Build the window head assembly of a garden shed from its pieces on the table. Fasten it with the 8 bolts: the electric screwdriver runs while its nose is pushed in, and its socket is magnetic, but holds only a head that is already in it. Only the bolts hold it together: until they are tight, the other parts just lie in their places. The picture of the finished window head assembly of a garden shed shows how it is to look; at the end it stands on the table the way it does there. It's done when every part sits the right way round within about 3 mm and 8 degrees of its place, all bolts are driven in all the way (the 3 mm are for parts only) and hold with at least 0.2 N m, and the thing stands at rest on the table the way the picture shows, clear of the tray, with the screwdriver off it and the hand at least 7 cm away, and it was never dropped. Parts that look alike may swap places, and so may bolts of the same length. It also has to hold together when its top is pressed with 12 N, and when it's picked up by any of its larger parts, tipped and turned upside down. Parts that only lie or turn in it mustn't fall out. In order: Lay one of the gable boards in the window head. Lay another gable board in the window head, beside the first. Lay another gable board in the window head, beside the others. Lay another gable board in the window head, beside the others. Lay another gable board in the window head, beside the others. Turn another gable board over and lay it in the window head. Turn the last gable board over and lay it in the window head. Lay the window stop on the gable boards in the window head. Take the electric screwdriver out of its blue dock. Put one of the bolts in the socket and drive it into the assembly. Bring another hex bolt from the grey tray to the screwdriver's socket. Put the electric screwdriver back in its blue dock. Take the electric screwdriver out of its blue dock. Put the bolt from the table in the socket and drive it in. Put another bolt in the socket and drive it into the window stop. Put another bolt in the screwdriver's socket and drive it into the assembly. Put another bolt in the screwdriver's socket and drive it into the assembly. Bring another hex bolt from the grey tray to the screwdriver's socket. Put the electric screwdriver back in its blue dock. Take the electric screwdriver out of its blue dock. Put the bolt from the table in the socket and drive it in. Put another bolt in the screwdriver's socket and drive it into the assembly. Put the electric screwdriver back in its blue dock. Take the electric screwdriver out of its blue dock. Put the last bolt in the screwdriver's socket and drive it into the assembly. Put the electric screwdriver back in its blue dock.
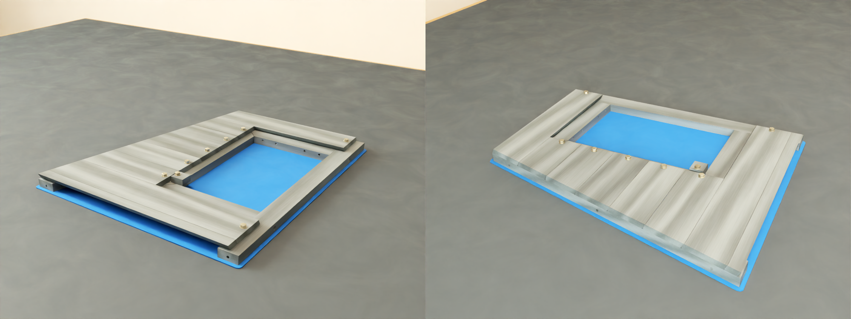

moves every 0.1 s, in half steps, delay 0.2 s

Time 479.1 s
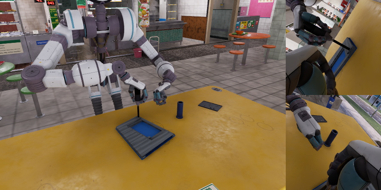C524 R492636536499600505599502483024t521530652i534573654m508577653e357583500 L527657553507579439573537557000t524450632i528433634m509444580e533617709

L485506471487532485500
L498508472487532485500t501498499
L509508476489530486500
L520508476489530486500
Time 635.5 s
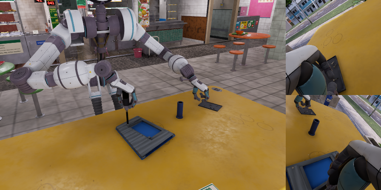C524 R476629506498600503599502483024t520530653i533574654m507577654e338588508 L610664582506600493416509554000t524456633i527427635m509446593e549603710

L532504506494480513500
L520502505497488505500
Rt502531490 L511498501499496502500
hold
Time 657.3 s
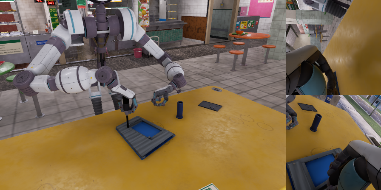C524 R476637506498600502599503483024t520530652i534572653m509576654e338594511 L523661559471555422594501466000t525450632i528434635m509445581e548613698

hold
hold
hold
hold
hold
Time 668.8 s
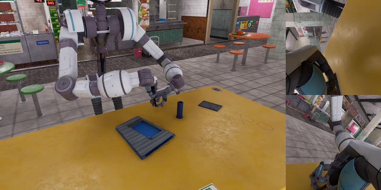C524 R515630548515594531531466589024t519531652i533573654m508577654e394603511 L522662558471555421594500466000t524450632i528434635m509445581e547613698

R501498503
R500498504
R498496504
R498498504
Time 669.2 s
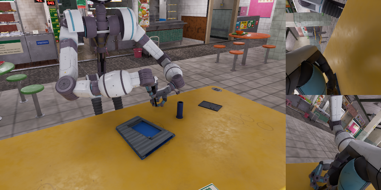C524 R516630549515594531531466589024t519531652i533573654m508577654e394603511 L522661559471555421594500466000t524450632i528434635m509445581e547613698

R496498503
R496500500
hold
hold
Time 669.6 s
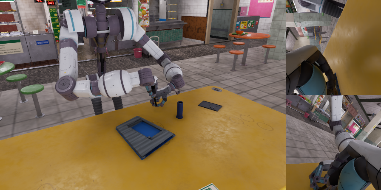C524 R516630549515594531531466589024t519531652i533573654m508577654e394604511 L522661559471555421594500466000t524450632i528433635m509445581e547613698

R499500497
Re501494494
R501500498
hold
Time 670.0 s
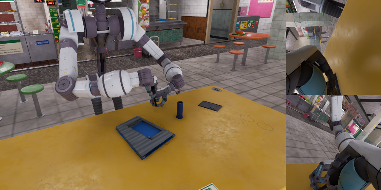C524 R515630549515594531531465588024t519531652i533573654m508577654e394603511 L522661559471555421594500466000t524450632i528433635m509445581e547613698

R503498499
R503498499
hold
R500498500
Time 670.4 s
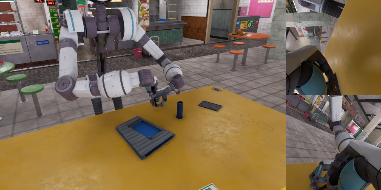C524 R516630549515594532531465588024t519531652i533573654m508577654e394603511 L522661558471555421594500466000t524450632i528433635m509445581e547613698

R499498502
hold
R499498502
hold
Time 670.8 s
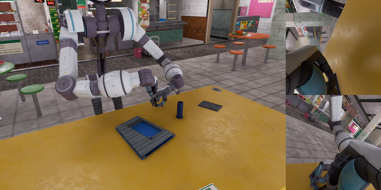C524 R516630549515594531531466589024t519531652i533573654m508577654e394603511 L522661559471555421594500466000t524450632i528433635m509445581e547613698

hold
Rt504530491
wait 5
R499500502
R499500502501504503500
R500500500504518506500
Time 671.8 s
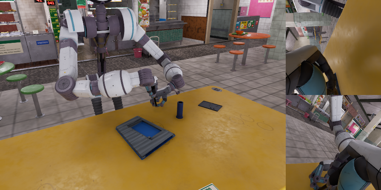C524 R516630549515594531531466589024t519531652i533573654m508577654e394603511 L522661559471555421594500466000t524450632i528433635m509445581e547613698

R500500500506530512500
R500500500506534512500
R500500500506534512500
R502500501506534512500e469502501
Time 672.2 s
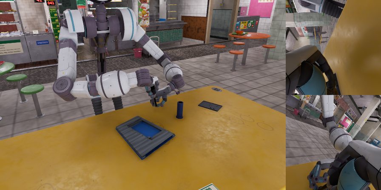C524 R516630549514594532552466578024t519531652i533573654m508577654e389605512 L522661559471555421594500466000t525450632i528433635m509445581e547613698

R502498501506534512500
R502498501507534512500
R500500500508534511500
R500500500506534510500
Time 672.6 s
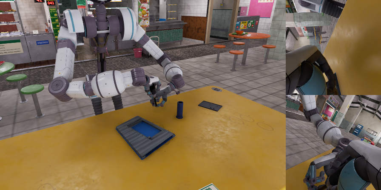C524 R516630549513593533571468563024t519531652i533573654m508577654e383605512 L522661559471555421594500466000t525450632i528433635m509445581e547613698

R500498500506534512500
R500498500506534512500e473498496
R500500500506534512500
R500500500506534512500
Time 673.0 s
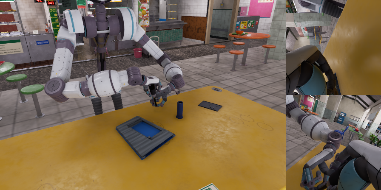C524 R517630549514593534589473538024t519531652i533573654m508577654e377606512 L522661559471555421594500466000t525450632i528433635m509445581e547613698

R500498500506536512500
R498500499506536512500
R498500499506534512500 L500502500
R501500498506534512500
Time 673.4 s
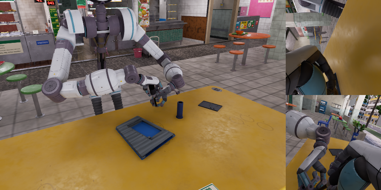C524 R517630549514593535597479515024t519531652i533573654m509577654e373607513 L522661559471555421594500466000t525450632i528433635m509445581e547613698

R501498498506532512500
R500498500505526509500
R501498503502514505500e501502503
R500498500498496499500
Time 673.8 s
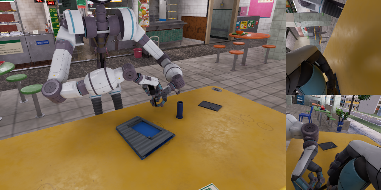C524 R517630549515592536599487490024t519531652i533573654m508577654e372610515 L522662559471555421594500466000t524449632i528434635m509445581e547613698

R500496500496484494500 Lt500499500i501503499
R500498500497486496500
hold
L500498500t500498499i500503498
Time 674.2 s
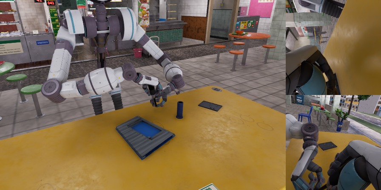C524 R517630549515592536599485498024t519531652i533573654m508577654e372608514 L522662558471555421594500466000t524450632i528434635m509445581e547613698

hold
hold
R498496499
R498494499
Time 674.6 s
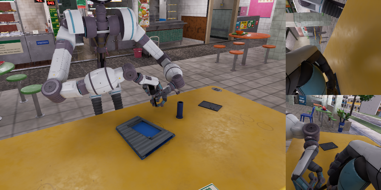C524 R517630549515592536599485498024t519531652i533573654m509577654e372608514 L522661559471555421594500466000t524450633i528434635m509445581e547613698

R497488496
R498484495500500500500
R496478494
R494478493
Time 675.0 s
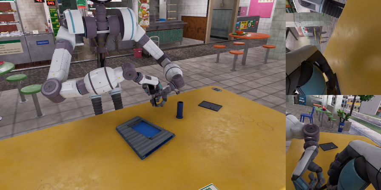C524 R516628548515592536599485498024t519531652i533573654m509577654e372607513 L522661558471555421594500466000t524450633i528434635m509445581e547613698

R496480494 Li500502499
R498488495 Li500501500
R500498500
hold
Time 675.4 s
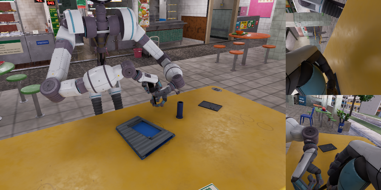C524 R516625547515592536599485498024t519531652i533573654m509577654e372606512 L522661558471555421594500466000t524450632i528435634m509445581e547613698

hold
hold
hold
hold
Ri498485494
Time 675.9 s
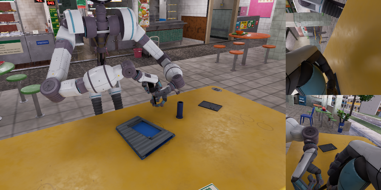C524 R516625547515592536599485498024t519531652i533573654m509577654e372606512 L522661558471555421594500466000t524450633i528435634m509445581e547613698

Rt505530491
hold
Ri497486494
Rt504530491
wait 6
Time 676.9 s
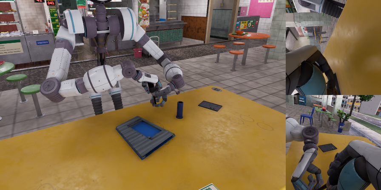C524 R516625547515592536599485498024t520531652i534572653m509577654e372606512 L522661558471555421594500466000t524450633i528435634m509445581e547613698

hold
hold
hold
hold
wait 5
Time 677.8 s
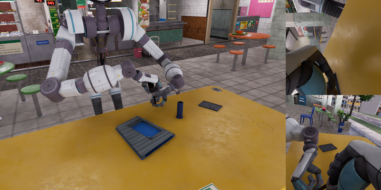C524 R516625547515592536599485498024t520531652i534572653m509577654e372606512 L522661558471555421594500466000t524450633i528435634m509445581e547613698

hold
hold
hold
hold
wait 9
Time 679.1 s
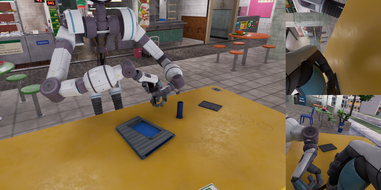C524 R516625547515592536599485498024t520531652i534572653m509577654e372606512 L522661558471555421594500466000t524450633i528435634m509445581e547613698

hold
hold
hold
hold
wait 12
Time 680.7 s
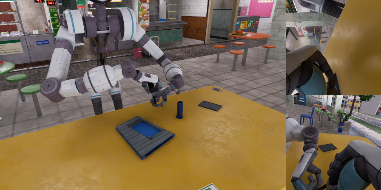C524 R516625547515592536599485498024t520531652i534572653m509577654e372606512 L522661558471555421594500466000t524450633i528435634m509445581e547613698

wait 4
R498496499 Lt501492496i501506497m500500502
R499492497 Lt502486492i502512493
R497482492 Lt503481489i503516490m500499500
R493470486497498501500 Li503516490m500499498
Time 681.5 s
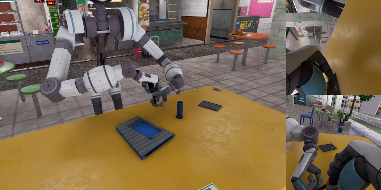C524 R516625547515592536599485498024t520531652i534572653m509577654e372606512 L522661558471555421594500466000t524449633i529436634m509445582e547613698

R489464466495496502500 L502500501t503482489
R488460441489492504500 L506500501502498501500t503484491i502514491m500500498
R487464419484490506500 L516498503504492502500t503486492i502513492m500500499
R488472408484490506500t505530491 L528492507507486503500t502490495i501509495m500501501
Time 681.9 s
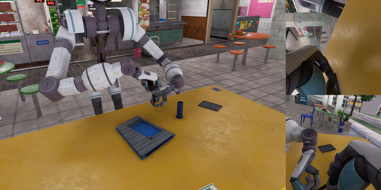C524 R514619542513593533599486500024t520531652i534572653m509577654e371600508 L523661559472555421594500466000t523448633i528436634m509444580e547613698

R487484405486490507500 L535484510513478506500t502491495i501508496m500501503
R489490406486490507500 L540476508516472508500m500501503
R489492406487490505500t504530491 L546466506516470508500t502493496i501506497m500500503
R490496405487492505500 L546458506514470507500m500500503
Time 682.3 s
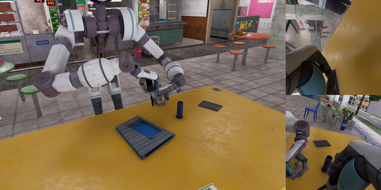C524 R511615521507597523599490510024t520531652i534572653m509577654e371590501 L529659560480560422598505479000t523448633i528436635m509445582e548609702

R491502403487492505500 L546454506514468507500
R490506405486490507500e508468484 L546452506514468509500
R489514411484490506500 L548450507514468509500
R491520416482490505500 L548450505514468509500m500500501e522456524
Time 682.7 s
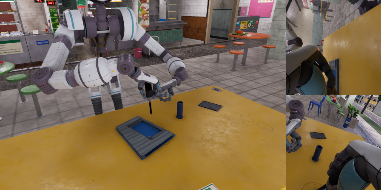C524 R508616498502599513598496519024t520531652i534572653m509577654e373584498 L541649562496569428599513507000t523448633i528436635m509445585e552601708

R492532432484490506500 L550456506514468509500t502495497i501504498
R495538449486492507500 L550458506511468510500t502501498i500499499m500500503
R498536471489494504500 L554462508511468510500t501507500i499493500
R497532488495498502500 L557468511511468510500t501509501i499491501m499500507
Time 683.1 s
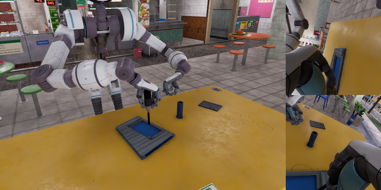C524 R506623482497600502597502526024t520531652i534572653m509577654e375582497 L553639563507577436593517532000t523448633i528436634m509445586e556592712

R497522496 L559474510511468510500t500507501i499493501e513464515
R500510500 L559480510511468510500
R502502501 L562488509511468510500m500500501
L564498510510468511500
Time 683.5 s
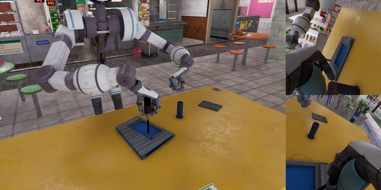C524 R506628480496600500596503527024t520531652i534572653m509577654e376584498 L564634565515582445583520552000t524456633i527427635m508446592e559584715

L567506514510468511500e506480507
L566510515509468513500
L567516518509468513500
L565526517509468513500e508484502
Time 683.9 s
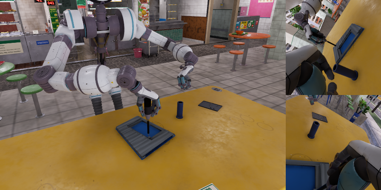C524 R506628480497600500596503527024t520531652i534572653m509577654e376583498 L579634568519588456566522572000t524457633i527427635m508446593e561580717

L567530516509470513500
L567536518509470513500
L565540517511470514500
L562540518510470516500
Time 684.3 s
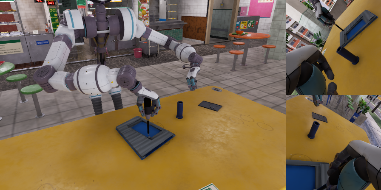C524 R506628480497600500596503527024t520531652i534572653m509577654e376584498 L593640572518593467545522587000t524457633i527427635m508446593e562578716

L562542518508470515500e515488487
L560546517508470515500
L560546517510470516500
L559546517510472516500
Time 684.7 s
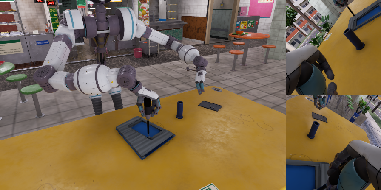C524 R506628480496600500596503527024t520531652i534572653m509577654e376583498 L607650577512597477521520596000t524457633i527427635m508446593e565576713

L559540515510472516500
Rt503530491 L559536515512470517500
L558532514512472517500
L556528513509474518500
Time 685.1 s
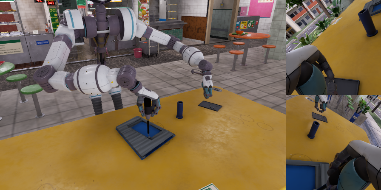C524 R506628480496600500596503527024t520531652i534572653m509577654e376584498 L621660581501599488494512599000t524457633i527427635m508446593e569576707

L549520512508476515500
L541512511507480512500
L530506507506488507500
L516502503504494502500
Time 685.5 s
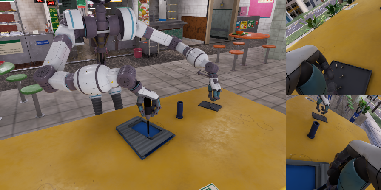C524 R506629480496600500596503527024t520531652i534572653m509577654e376584498 L631665583491599494478504597000t524457633i527427635m508446593e572577701

L508500502
hold
L499500502500500500500
hold
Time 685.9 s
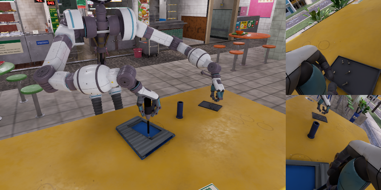C524 R506628480496600500596503527024t520531652i534572653m509577654e376584498 L634665584489599495473502596000t524457633i527427635m508446593e573578699

hold
hold
hold
hold
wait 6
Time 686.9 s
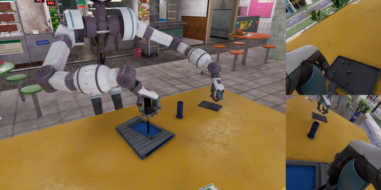C524 R506628480497600500596503527024t520531652i534572653m509577654e376584498 L634665584489599495473502596000t524457633i527427635m508446593e573577699

hold
hold
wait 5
R500498500 L500500500
R498504499
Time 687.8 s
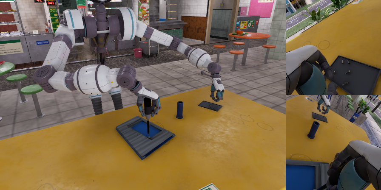C524 R506628480497600500596503527024t520531652i534572653m509577654e376584498 L634665584489599495473502596000t524457633i527427635m508446593e573577699

R498510499
R500512500
R500508500
R500506500
